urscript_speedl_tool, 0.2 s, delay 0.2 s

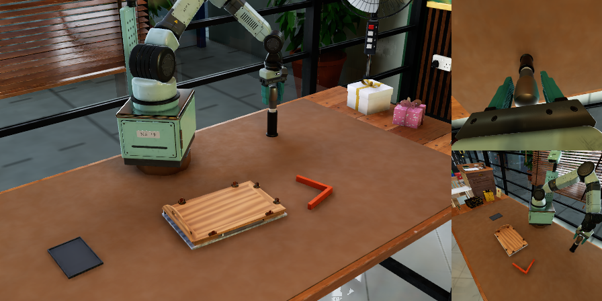R 165 724 1878, 0 100 0, -85 0 -52, 56. Camera 875, -1 45 89, 100 2 0

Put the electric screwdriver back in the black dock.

speedl(in_tool([0.003, 0.001, -0.178, 0.00, 0.00, 0.00]), a=5)
rq_move(102)
